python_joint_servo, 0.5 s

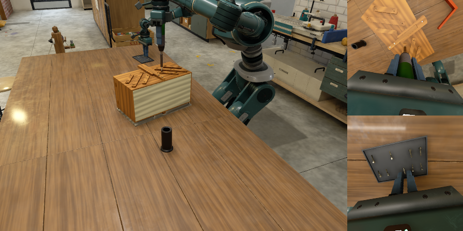R joints 71 59 -85 69 -95 76 -19, 509 -452 786, 0 0 -100, 48 -88 0, 11. L joints 114 50 -92 99 -72 103 31, 443 240 1076, 0 0 -100, -34 -94 0, 31. Torso joints 348. Base. Camera 506 1301 1373, -9 -84 -53, -99 11 0
right.servo_j([1.246, 1.026, -1.487, 1.202, -1.658, 1.327, -0.328])
right.gripper.move(0.011)
left.servo_j([1.986, 0.877, -1.605, 1.736, -1.259, 1.804, 0.543])
left.gripper.move(0.031)
torso.move(0.348)
base.move(0.000, 0.000, 0.000)

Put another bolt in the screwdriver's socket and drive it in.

left.servo_j([1.965, 0.888, -1.612, 1.761, -1.274, 1.783, 0.550])
left.gripper.move(0.001)
